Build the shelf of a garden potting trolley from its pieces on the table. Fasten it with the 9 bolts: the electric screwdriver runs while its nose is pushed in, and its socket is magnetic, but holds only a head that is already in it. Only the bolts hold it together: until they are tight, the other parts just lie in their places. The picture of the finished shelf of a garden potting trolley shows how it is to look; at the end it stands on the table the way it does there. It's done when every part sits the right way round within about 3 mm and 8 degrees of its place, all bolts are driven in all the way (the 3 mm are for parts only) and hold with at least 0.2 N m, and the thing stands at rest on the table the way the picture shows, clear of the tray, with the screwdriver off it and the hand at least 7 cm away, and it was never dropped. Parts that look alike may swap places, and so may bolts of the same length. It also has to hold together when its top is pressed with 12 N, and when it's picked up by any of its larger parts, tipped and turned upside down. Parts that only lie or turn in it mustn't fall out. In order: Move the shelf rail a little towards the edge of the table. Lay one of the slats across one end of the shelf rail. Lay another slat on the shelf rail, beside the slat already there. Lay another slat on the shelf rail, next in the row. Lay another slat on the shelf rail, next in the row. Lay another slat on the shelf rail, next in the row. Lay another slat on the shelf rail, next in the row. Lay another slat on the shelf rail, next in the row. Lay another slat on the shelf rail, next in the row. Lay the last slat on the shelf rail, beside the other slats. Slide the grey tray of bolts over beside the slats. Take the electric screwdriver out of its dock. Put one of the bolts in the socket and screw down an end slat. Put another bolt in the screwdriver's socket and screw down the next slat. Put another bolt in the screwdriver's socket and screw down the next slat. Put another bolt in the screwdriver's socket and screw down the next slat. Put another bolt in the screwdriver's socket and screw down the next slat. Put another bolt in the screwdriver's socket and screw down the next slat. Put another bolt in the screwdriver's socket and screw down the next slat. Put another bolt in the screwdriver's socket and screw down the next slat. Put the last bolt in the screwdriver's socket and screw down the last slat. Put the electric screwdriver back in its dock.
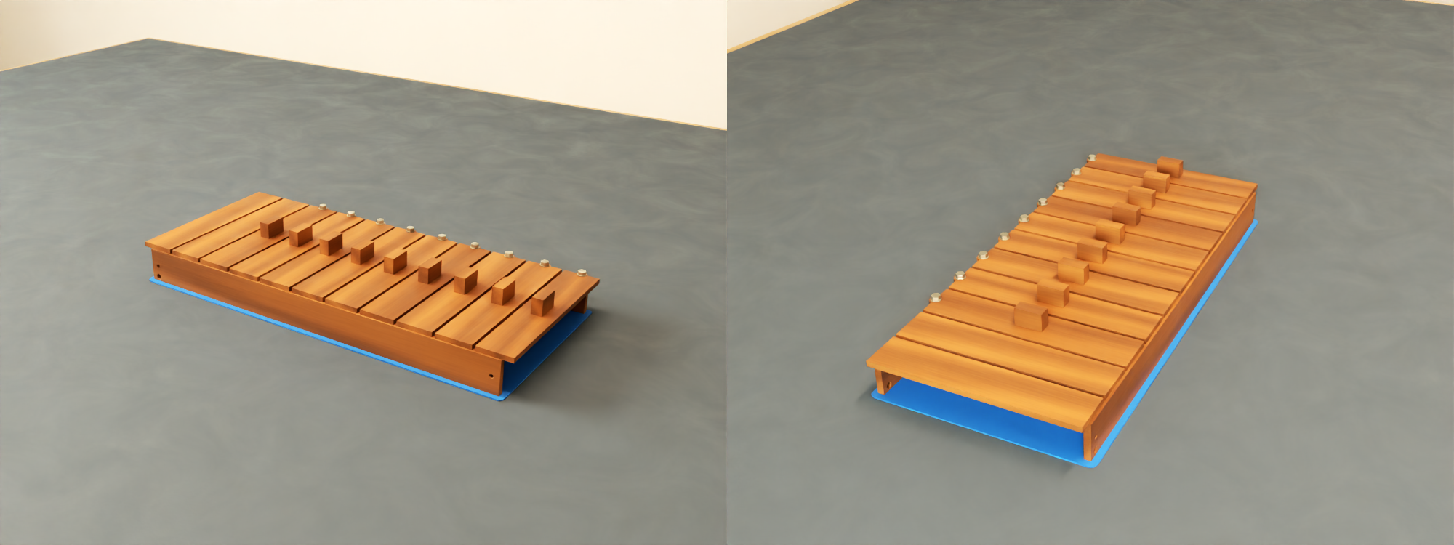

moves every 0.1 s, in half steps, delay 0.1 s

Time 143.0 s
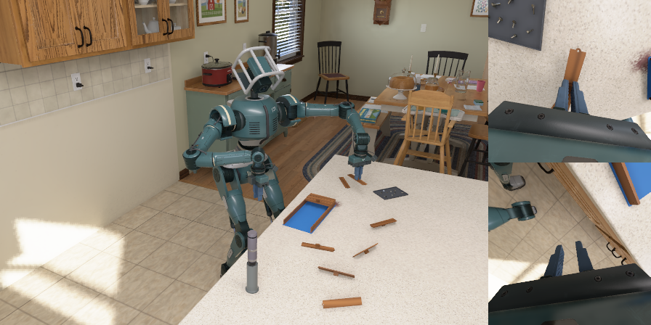C523 R515730681501600499552499414024e440682690 L643729734499600500408499460007e641658808

L423496426498476500500e478490425
L423502428500476500500
L419498425498476500500
L418502430500476500500
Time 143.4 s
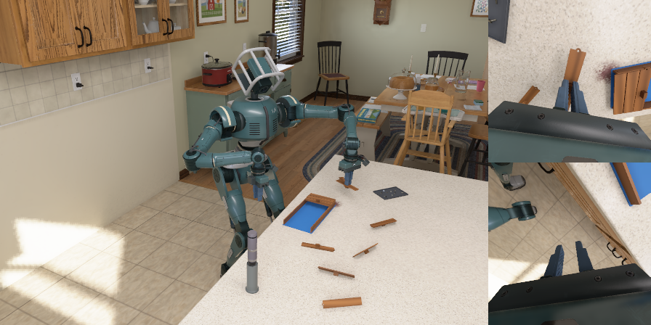C523 R515730681501600500552499414024e440683690 L626729718499600500417499445007e637657792

L422502433500478500500
L424500430498478500500
L426496432498476500500
L422496431500476500500
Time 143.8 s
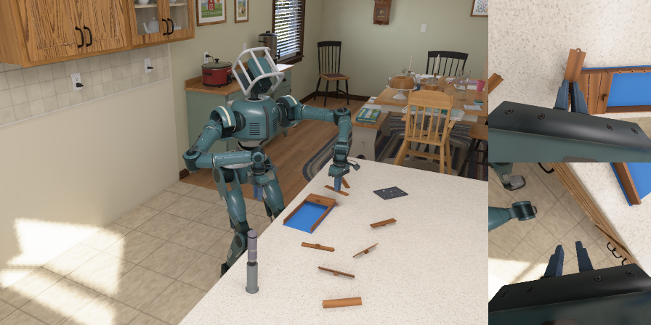C523 R515730681501600499552499414024e440683690 L610729703498600500427499432007e629658776

L420498431500476500500
L420498431500478500500
L424498432498478500500
L437500444498482500500
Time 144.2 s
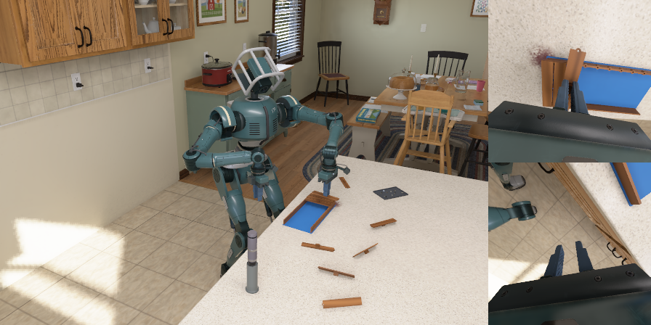C523 R515730681501600499552499414024e440683690 L594729688498600500440499420007e615660761

L457502462500488498500
L477500478500494498500
hold
L500500498
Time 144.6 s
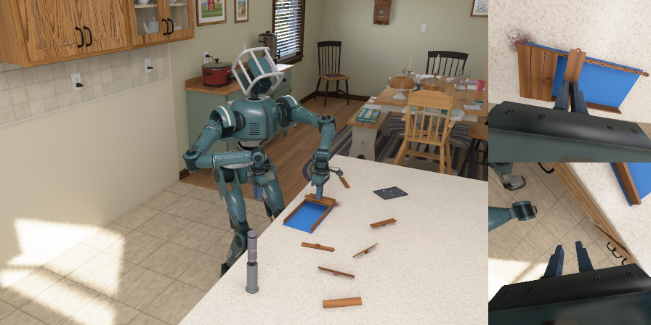C523 R515730681501600500552499414024e440683690 L586729681499600500446499416007e604662753

hold
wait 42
L499504504
L498508509
L496520519
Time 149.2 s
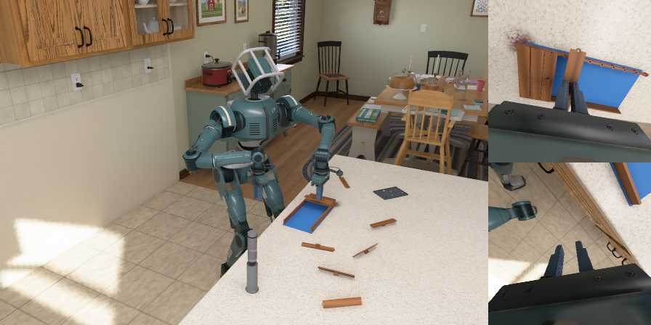C523 R515730681501600500552499414024e440683690 L586729681499600500446499416007e604662753

L494532530500500502500
L494536530
L498532521
L498524511
